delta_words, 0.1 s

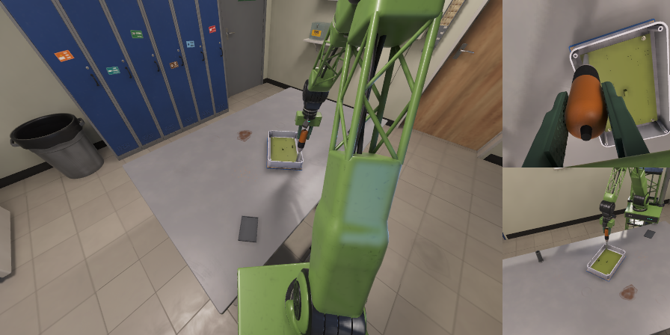R 268 537 730, 0 100 0, -99 0 13, 36. Base. Head -4 46. Camera 745, 0 72 69, 100 0 0

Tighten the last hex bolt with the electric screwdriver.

R up 1 tipaway 0 close 36 B500500500
